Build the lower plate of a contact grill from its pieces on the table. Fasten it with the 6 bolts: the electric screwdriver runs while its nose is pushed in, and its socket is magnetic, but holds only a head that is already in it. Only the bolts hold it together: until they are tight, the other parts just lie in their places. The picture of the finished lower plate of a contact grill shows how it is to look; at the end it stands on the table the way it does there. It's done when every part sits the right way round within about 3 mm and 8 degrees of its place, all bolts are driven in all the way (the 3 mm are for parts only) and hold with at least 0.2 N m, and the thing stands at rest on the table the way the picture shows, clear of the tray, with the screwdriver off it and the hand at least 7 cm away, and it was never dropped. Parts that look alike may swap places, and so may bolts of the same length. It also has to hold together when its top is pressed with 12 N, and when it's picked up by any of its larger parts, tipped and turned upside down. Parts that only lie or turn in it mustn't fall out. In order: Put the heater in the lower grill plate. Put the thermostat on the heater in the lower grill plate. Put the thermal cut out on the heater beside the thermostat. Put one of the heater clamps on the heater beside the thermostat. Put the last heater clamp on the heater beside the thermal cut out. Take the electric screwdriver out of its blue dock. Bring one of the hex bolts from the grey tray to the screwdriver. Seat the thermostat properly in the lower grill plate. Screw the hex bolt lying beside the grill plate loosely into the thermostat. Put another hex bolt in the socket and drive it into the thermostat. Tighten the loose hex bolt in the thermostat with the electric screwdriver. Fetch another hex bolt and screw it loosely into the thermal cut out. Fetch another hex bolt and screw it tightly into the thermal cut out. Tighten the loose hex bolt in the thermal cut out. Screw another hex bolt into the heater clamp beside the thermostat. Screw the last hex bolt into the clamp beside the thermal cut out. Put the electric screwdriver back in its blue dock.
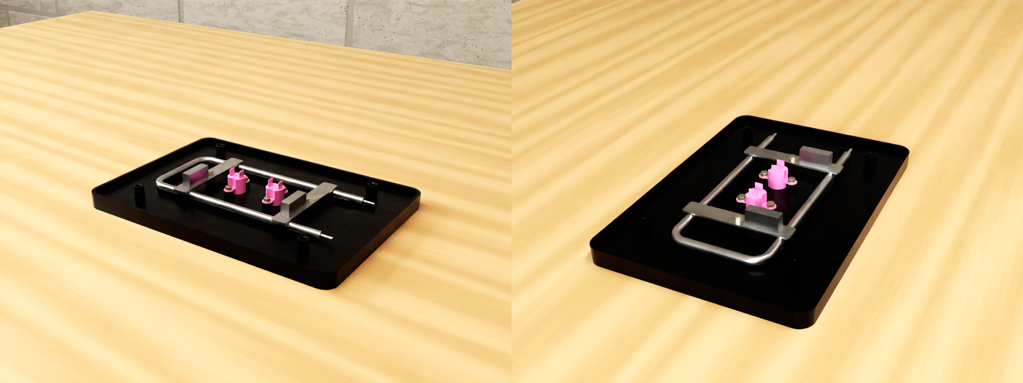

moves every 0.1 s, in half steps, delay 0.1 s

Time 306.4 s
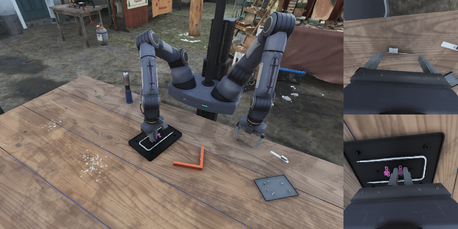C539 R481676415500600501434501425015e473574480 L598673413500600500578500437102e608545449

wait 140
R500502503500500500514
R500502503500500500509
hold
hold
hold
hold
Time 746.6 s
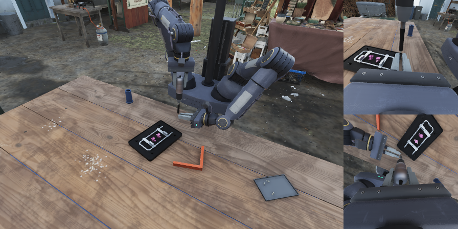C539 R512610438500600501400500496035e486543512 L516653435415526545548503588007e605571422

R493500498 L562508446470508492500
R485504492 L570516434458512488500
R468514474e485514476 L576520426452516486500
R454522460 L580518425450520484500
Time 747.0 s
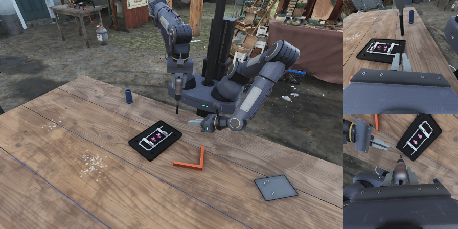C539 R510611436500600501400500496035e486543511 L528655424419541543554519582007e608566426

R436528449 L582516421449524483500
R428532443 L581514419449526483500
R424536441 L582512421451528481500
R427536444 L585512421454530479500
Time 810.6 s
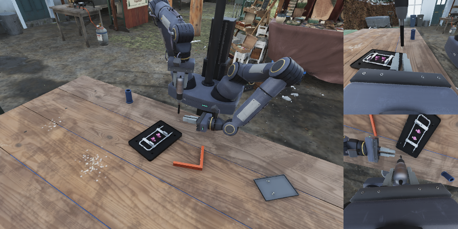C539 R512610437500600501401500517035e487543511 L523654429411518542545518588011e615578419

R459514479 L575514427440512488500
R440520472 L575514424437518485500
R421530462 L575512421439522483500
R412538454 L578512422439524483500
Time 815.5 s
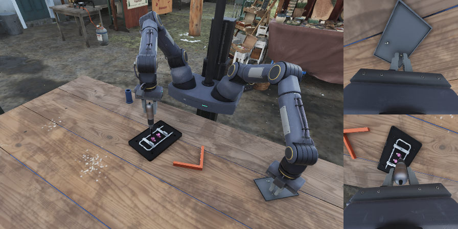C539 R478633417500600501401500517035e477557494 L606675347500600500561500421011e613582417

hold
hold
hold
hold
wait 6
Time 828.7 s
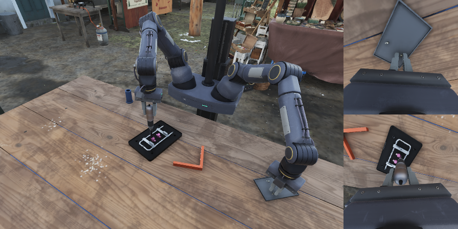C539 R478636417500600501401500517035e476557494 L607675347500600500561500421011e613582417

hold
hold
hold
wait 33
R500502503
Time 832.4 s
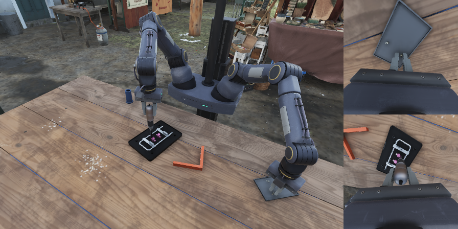C539 R478636417500600501401500517035e476557494 L607675347500600500561500421011e613582417

R500504503
R500506503
R500506503
hold
hold
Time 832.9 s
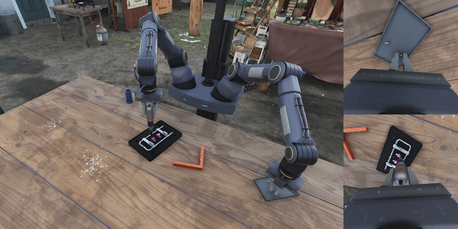C539 R478636417500600501401500517035e476557494 L607675347500600500561500421011e613582417

R500506503
hold
hold
R498506504
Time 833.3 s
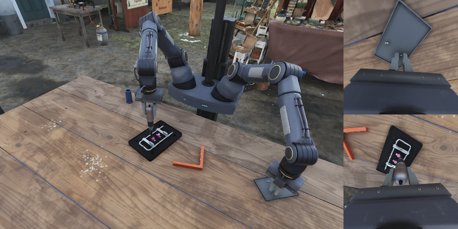C539 R478636417500600501401500517035e476557494 L607675347500600500561500421011e613582417

hold
hold
hold
hold
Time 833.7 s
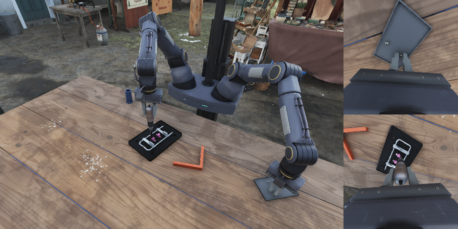C539 R478637417500600500401500517035e476557494 L607675347500600500561500421011e613582417

R498506504
hold
R500506503
R500506503
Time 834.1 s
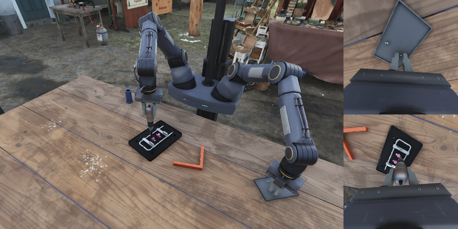C539 R478637417500600500401500517035e476557494 L607675347500600500561500421011e613582417

hold
R498506504
hold
R500506503
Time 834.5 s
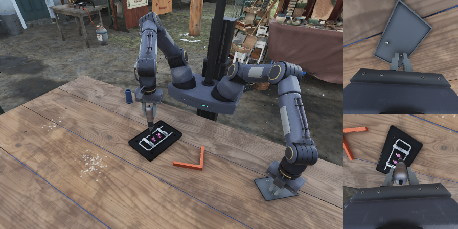C539 R478637417500600500401500517035e476557494 L607675347500600500561500421011e613582417

hold
hold
hold
R500506503
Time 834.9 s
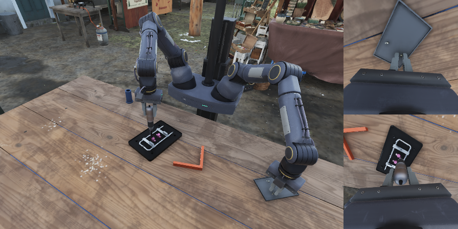C539 R478637417500600500401500517035e476558494 L607675347500600500561500421011e613582417

hold
hold
hold
hold
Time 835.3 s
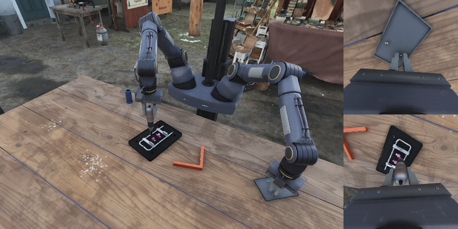C539 R478637417500600500401500517035e476558493 L607675347500600500561500421011e613582417

hold
hold
hold
hold
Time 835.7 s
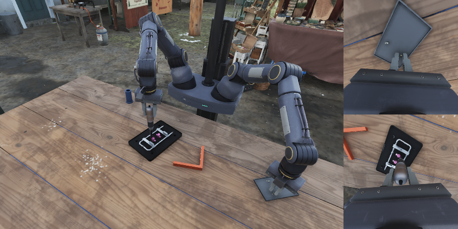C539 R478637417500600501401500517035e476558493 L607675347500600500561500421011e613582417

hold
hold
hold
hold
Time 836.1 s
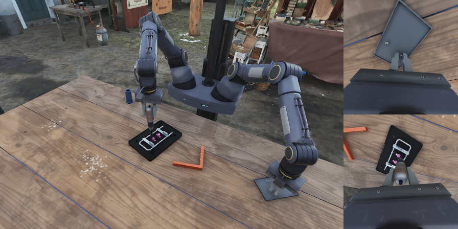C539 R478637417500600501401500517035e476558493 L607675347500600500561500421011e613582417

hold
hold
hold
hold
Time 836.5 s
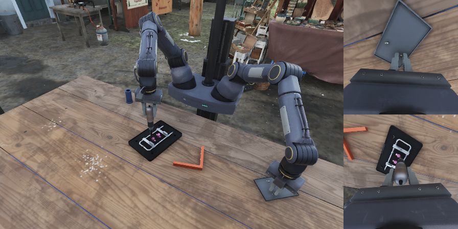C539 R478637417500600501401500517035e476558493 L607675347500600500561500421011e613582417

hold
hold
hold
hold
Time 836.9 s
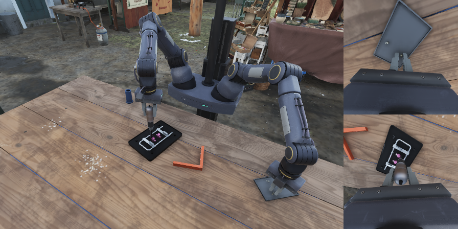C539 R478637417500600501401500517035e476558493 L607675347500600500561500421011e613582417

hold
R500504503
R498496504
R498484504
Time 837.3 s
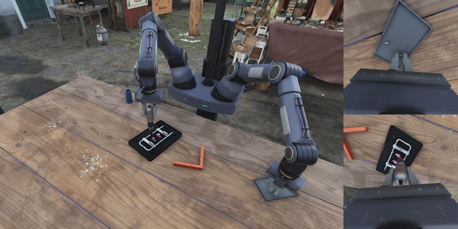C539 R478637417500600501401500517035e476558493 L607675347500600500561500421011e613582417

R500472503
R503460500
R514466491
R520482483
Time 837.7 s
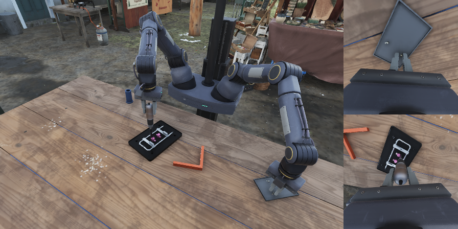C539 R478632417500600501401500517035e477557494 L606675347500600500561500421011e613582417

R520500483
R514510488
R506516495
R502514499
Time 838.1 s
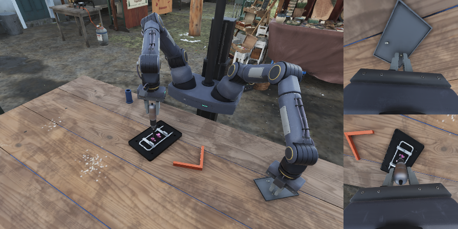C539 R482632414500600501401500517035e479558491 L607675347500600500561500421011e613582417

R498508501
hold
hold
hold
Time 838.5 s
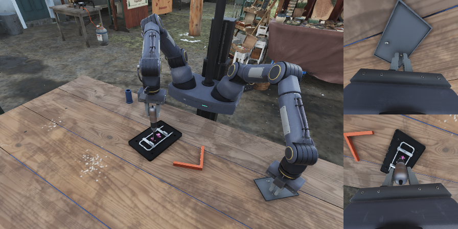C539 R482634413500600501401500517035e479559490 L607675347500600500561500421011e613582417

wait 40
R500498503
R503500503
hold
R503498503
R500498503
R500500503
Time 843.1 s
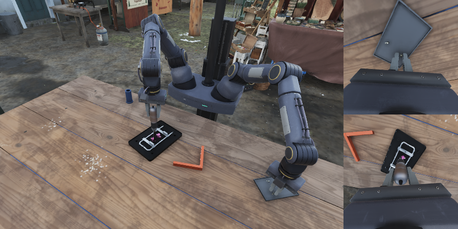C539 R483635413500600501401500517035e479559490 L607675347500600500561500421011e613582417

R500502503
R500502503
hold
hold
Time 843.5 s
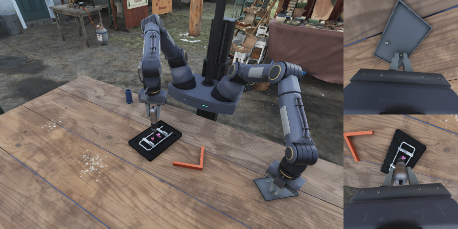C539 R483635413500600501401500517035e479559490 L607675347500600500561500421011e613582417

hold
hold
hold
hold
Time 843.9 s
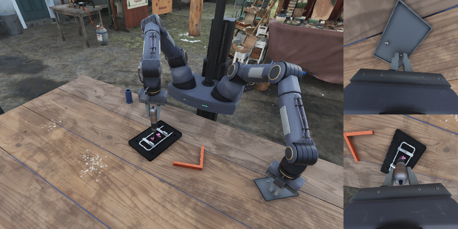C539 R483635413500600501401500517035e479559490 L607675347500600500561500421011e613582417

hold
hold
hold
hold
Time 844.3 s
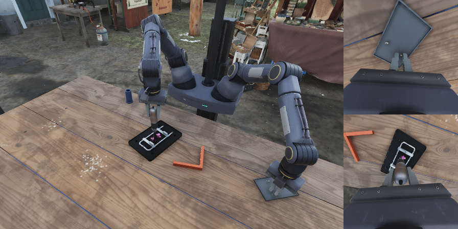C539 R483635413500600501401500517035e479559490 L607675347500600500561500421011e613582417

hold
hold
hold
hold
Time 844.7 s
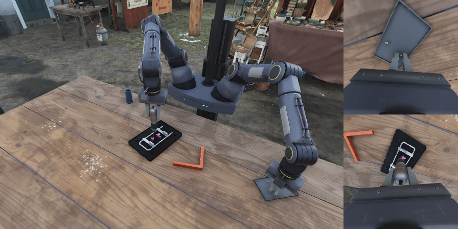C539 R483635413500600501401500517035e479559490 L607675347500600500561500421011e613582417

hold
hold
hold
hold
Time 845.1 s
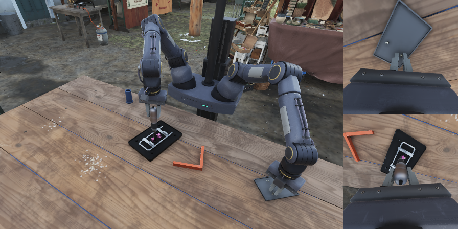C539 R483635413500600501401500517035e479559490 L607675347500600500561500421011e613582417

hold
hold
hold
hold
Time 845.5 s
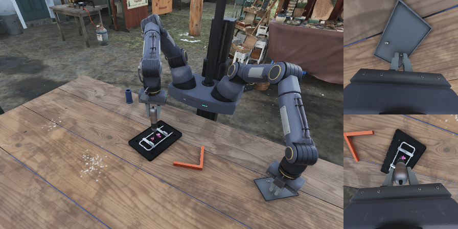C539 R483635413500600501401500517035e479559490 L607675347500600500561500421011e613582417

hold
hold
hold
hold
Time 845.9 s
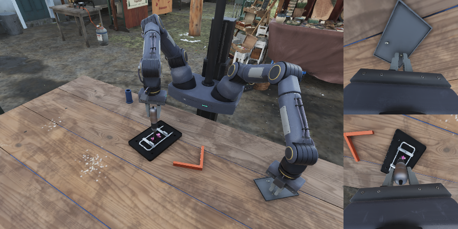C539 R483635413500600501401500517035e479559490 L607675347500600500561500421011e613582417

hold
hold
hold
hold
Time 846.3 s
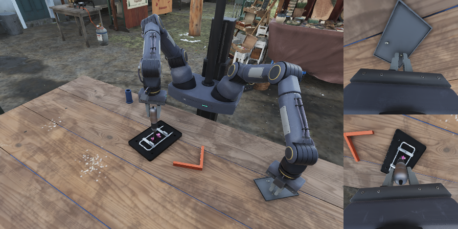C539 R483635413500600501401500517035e479559490 L607675347500600500561500421011e613582417

hold
hold
hold
hold
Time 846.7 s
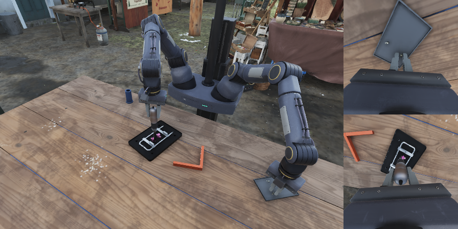C539 R483635413500600501401500517035e479559490 L607675347500600500561500421011e613582417

hold
hold
hold
hold
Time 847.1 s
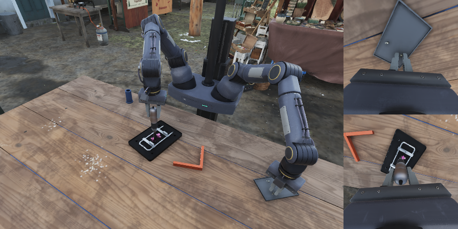C539 R483635413500600501401500517035e479559490 L607675347500600500561500421011e613582417

hold
hold
R500502503
hold
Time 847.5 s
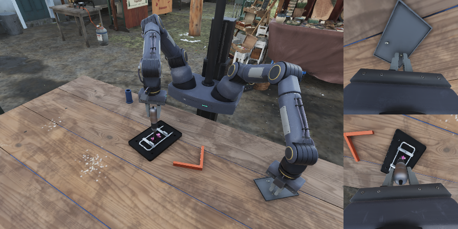C539 R483635413500600501401500517035e479559490 L607675347500600500561500421011e613582417

hold
hold
hold
R498500504
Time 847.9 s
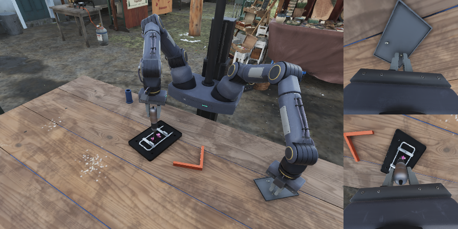C539 R483635413500600501401500517035e479559490 L607675347500600500561500421011e613582417

R498498504
R498494504
hold
R500494503
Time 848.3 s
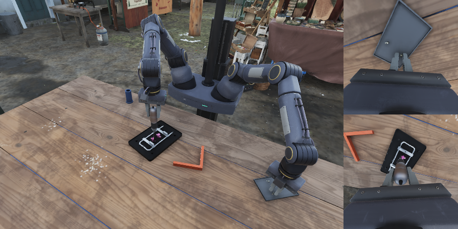C539 R482635413500600501401500517035e479559490 L606675347500600500561500421011e613582417

hold
R500498503
R500502503
R498504504
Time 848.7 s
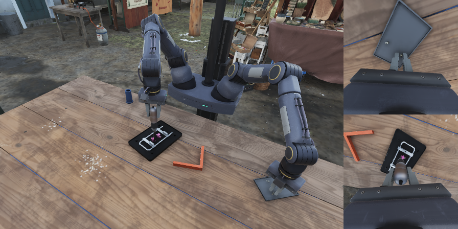C539 R483635413500600501401500517035e479559490 L607675347500600500561500421011e613582417

hold
hold
hold
hold
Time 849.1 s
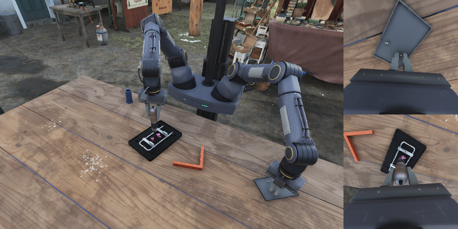C539 R483635414500600500401500517035e479559490 L607675347500600500561500421011e613582417

hold
hold
hold
hold
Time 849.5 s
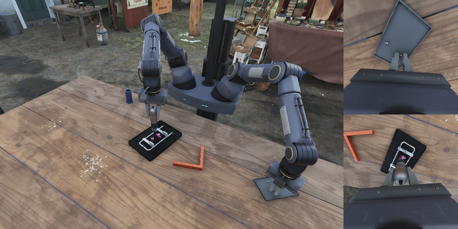C539 R483635414500600500401500517035e479559490 L607675347500600500561500421011e613582417

hold
hold
hold
hold
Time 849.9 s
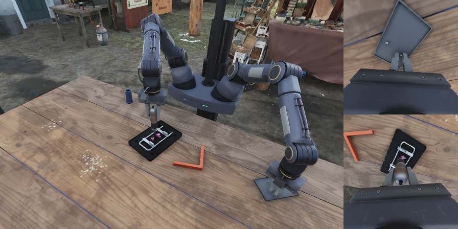C539 R483635414500600500401500517035e479559490 L607675347500600500561500421011e613582417

hold
hold
hold
hold
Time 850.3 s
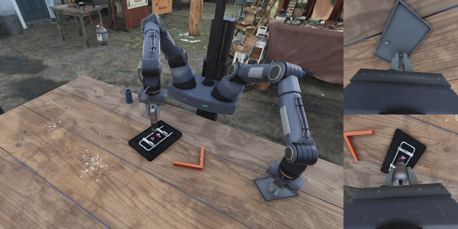C539 R483635414500600500401500517035e479559490 L607675347500600500561500421011e613582417

hold
hold
hold
hold
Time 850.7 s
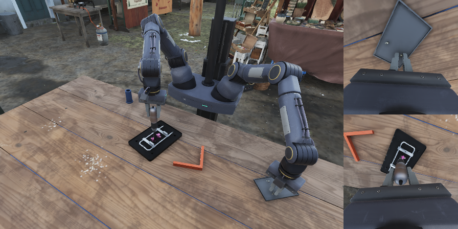C539 R483635414500600500401500517035e479559490 L607675347500600500561500421011e613582417

hold
hold
hold
hold
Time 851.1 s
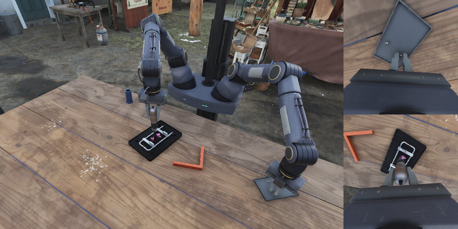C539 R483635414500600500401500517035e479559490 L607675347500600500561500421011e613582417

hold
hold
hold
hold
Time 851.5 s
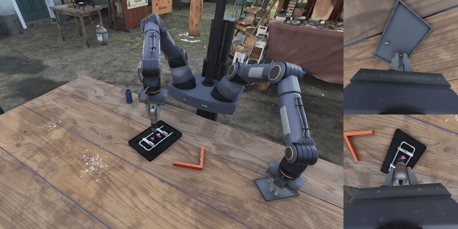C539 R483635414500600500401500517035e479559490 L607675347500600500561500421011e613582417

hold
hold
hold
hold
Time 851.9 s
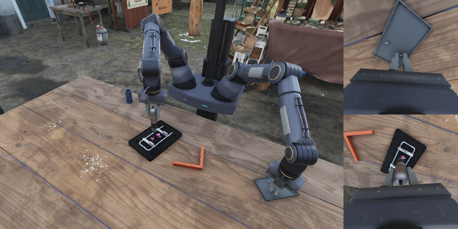C539 R483635414500600500401500517035e479559490 L607675347500600500561500421011e613582417

hold
hold
hold
hold
